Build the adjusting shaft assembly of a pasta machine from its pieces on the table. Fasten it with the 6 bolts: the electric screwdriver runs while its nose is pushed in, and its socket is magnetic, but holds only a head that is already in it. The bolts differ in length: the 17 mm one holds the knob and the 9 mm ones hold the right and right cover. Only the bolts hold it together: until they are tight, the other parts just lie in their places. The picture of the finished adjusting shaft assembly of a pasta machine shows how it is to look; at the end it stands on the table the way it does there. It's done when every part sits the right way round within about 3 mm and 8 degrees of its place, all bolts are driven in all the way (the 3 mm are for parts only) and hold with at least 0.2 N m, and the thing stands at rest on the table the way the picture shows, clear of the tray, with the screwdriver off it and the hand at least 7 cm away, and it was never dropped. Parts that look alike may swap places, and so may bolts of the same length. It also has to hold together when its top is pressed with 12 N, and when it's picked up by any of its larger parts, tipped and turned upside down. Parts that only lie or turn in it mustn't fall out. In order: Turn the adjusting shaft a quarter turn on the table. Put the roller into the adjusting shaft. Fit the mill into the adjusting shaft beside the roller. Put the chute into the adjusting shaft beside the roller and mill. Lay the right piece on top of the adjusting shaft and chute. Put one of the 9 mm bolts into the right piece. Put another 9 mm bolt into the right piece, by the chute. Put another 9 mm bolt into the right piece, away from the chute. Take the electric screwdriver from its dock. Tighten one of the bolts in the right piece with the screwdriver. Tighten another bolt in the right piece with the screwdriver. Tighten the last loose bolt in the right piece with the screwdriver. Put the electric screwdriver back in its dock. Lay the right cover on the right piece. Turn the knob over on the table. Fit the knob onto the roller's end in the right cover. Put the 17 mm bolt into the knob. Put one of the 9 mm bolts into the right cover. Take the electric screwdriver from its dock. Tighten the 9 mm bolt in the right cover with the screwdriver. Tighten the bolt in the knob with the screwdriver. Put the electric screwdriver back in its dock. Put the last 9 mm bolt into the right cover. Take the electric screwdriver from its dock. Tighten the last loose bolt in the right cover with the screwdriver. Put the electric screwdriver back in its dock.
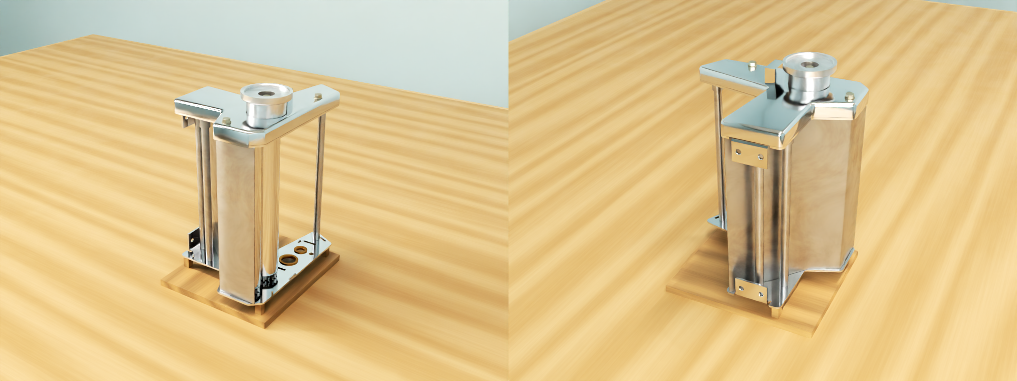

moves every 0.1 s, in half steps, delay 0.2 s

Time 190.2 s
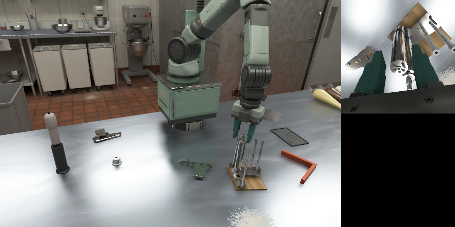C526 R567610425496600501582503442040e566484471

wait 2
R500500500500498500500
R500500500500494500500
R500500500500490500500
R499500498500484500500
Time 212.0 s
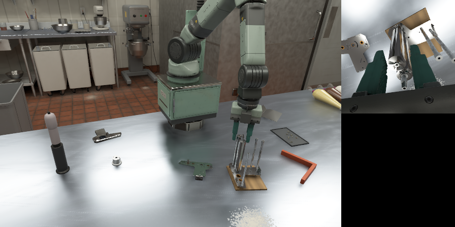C526 R566610424499600500595501468036e561482468

R501500504500524500500
R501502502500518500500
R500500500500510500500
R500500500500504500500
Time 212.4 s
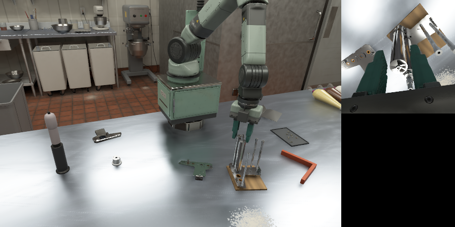C526 R567610425499600500585501447036e563483470

hold
hold
R500500500500500500485
hold
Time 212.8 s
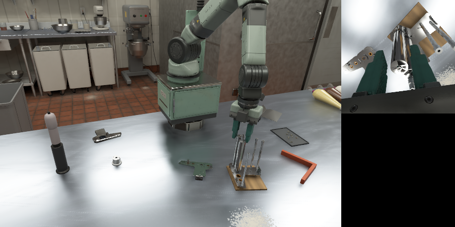C526 R567610425499600500582501443036e564483470

hold
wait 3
R500500500500498500497
R500500500500494500500
R498500501500488500500
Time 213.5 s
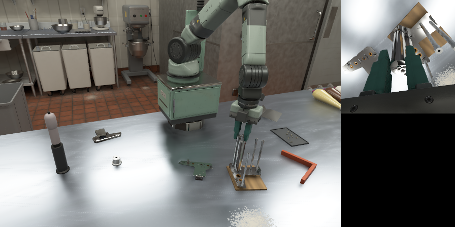C526 R567610425499600500582501442024e564483470

R498500501500480500500
R498500501500472500500
R497500500500466500500
R497500500500464500500
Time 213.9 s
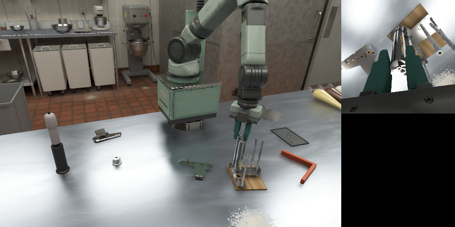C526 R566610425499600500586501449024e563483470

R497500500500460500500
R497500500500460500500
R497500500500462500507
R497498500500462500500
